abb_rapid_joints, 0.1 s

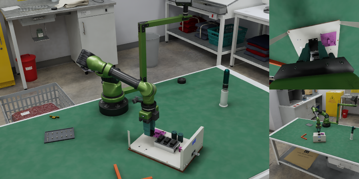R joints 53 51 76 112 -78 77 -2, 386 14 72, 0 1 -100, -45 89 1, 29. Camera 1417 -569 905, -79 40 -46, 47 88 -4
MoveAbsJ [53.0,51.4,75.7,112.0,-77.7,77.1,-2.3], vmax, fine, tool0;
g_MoveTo 29.2;

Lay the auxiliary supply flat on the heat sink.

MoveAbsJ [54.5,53.7,73.3,106.9,-79.2,78.6,-9.3], vmax, fine, tool0;
g_MoveTo 23.3;
